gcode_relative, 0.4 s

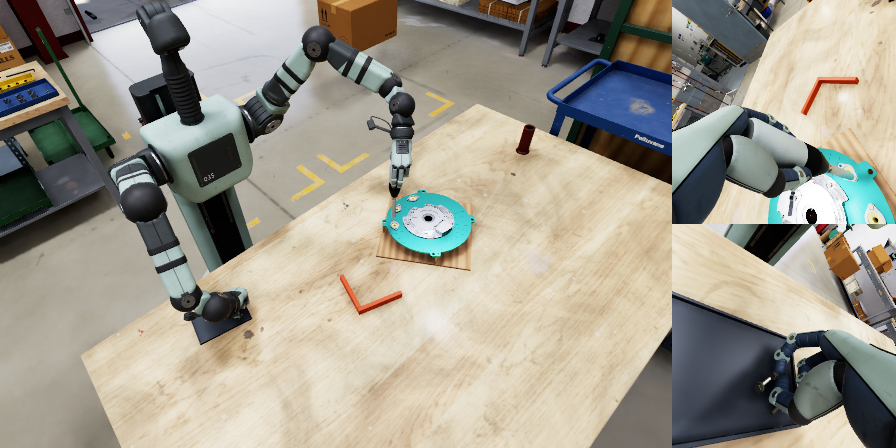R 430 -179 0, 0 0 -100, -68 73 0, 0, tips 13 36 89, 21 43 90, 5 37 53, -8 35 48. L 520 346 215, 0 -5 -100, -74 67 -4, 27, tips 13 -19 104, 20 -59 105, 5 -58 105, -9 -36 47. Base. Camera 1124 -329 983, -56 41 -72, 65 75 -7

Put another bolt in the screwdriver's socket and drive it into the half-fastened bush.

T1 M100 (thumb) -1.4 -6.5 3.9
T1 M100 (index) -0.6 5.2 3.5
T1 M100 (middle) 0.0 0.1 3.1
T1 M100 (ring) 0.0 0.6 2.2
T2 G91 G1 X0.0 Y0.0 Z0.0 A0.0 B0.0 C0.0 S11.8
